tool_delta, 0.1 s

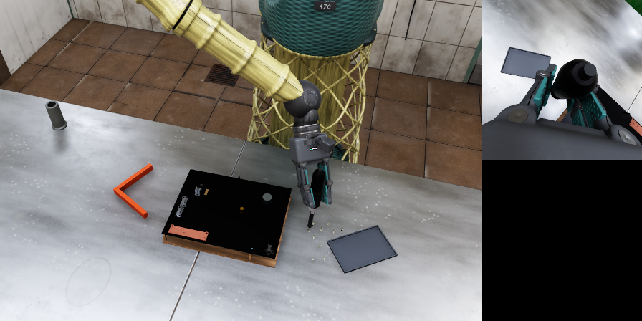R 176 847 681, 16 77 -62, -97 0 -26, 29. Base. Camera 1762, 0 73 69, 100 0 0

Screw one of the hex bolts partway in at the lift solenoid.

R496500502500500500471 B500500500
